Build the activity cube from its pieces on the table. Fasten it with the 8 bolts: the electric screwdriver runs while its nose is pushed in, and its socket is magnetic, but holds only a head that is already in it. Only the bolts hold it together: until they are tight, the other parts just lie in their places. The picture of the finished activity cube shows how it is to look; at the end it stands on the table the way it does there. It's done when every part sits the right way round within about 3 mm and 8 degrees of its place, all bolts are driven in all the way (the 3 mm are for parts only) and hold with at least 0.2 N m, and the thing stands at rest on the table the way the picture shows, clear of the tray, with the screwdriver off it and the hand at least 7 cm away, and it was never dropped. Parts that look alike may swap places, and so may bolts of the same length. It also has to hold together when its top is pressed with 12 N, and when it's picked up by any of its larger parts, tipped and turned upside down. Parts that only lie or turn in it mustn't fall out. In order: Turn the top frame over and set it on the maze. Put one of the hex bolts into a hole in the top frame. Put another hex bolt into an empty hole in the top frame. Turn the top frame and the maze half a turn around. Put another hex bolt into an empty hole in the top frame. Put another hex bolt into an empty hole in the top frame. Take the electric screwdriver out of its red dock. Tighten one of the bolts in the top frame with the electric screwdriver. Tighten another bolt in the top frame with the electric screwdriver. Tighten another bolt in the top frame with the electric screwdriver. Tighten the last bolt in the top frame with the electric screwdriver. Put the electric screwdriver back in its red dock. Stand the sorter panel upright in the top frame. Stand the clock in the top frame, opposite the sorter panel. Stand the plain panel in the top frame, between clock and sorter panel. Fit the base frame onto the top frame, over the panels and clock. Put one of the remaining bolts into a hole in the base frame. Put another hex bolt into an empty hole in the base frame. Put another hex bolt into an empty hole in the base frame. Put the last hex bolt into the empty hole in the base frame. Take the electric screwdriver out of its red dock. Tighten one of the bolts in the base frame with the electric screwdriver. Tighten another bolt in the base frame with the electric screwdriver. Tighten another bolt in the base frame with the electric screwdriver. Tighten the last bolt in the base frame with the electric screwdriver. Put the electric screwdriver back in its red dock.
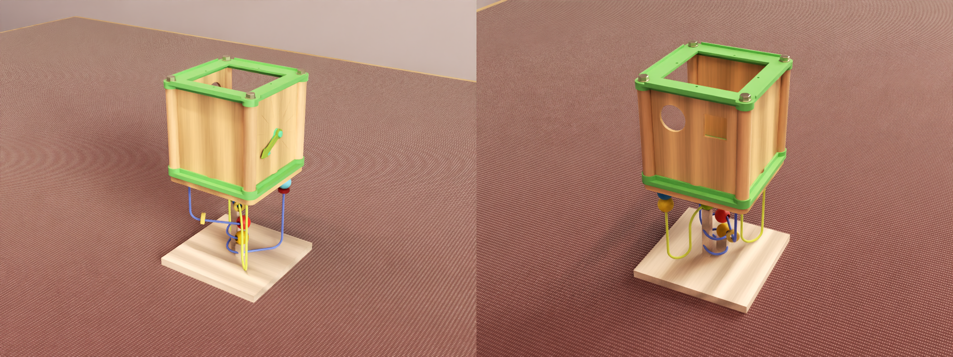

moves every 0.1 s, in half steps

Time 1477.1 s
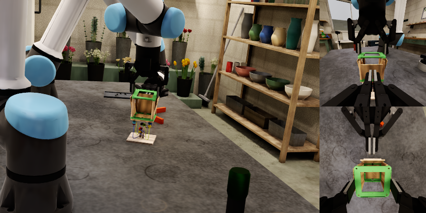C515 R497572547502599513599499488074 L498578565487509401401500513002

R498506501488500502500
R499504503488500502500
R498506501489500501500
R500504500494500501500
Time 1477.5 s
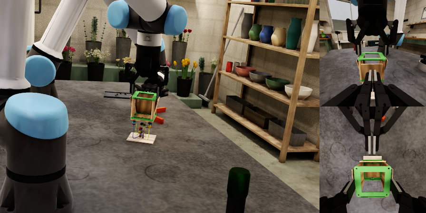C515 R496573547502600504599499488074 L498578565487509401401500513002

R499504498496500500500
R500504500496500502500
R500504500496500502500
R500504500496500502500
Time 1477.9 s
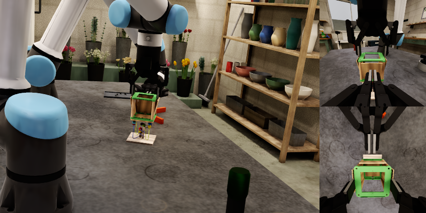C515 R497573547501600500599499489074 L498578565487509401401500513002

R498502501
hold
hold
hold
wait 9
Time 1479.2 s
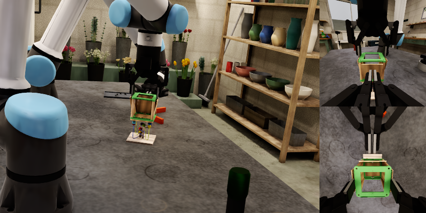C515 R496573547501600499599499489074 L498578565487509401401500513002

hold
hold
hold
hold
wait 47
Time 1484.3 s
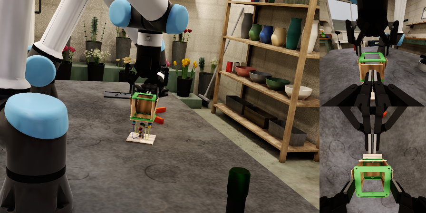C515 R496573547501600499599499489074 L498578565487509401401500513002

hold
hold
hold
hold
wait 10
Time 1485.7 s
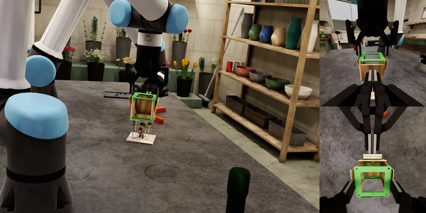C515 R496573547501600499599499489074 L498578565487509401401500513002

hold
hold
hold
hold
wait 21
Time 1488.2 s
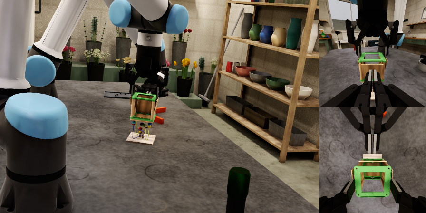C515 R496573547501600499599499489074 L498578565487509401401500513002

hold
hold
hold
hold
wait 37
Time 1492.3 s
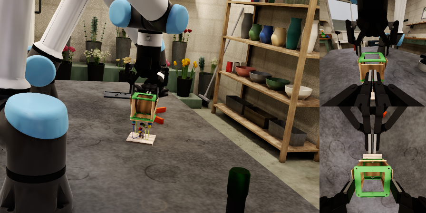C515 R496573547501600499599499489074 L498578565487509401401500513002

hold
hold
hold
hold
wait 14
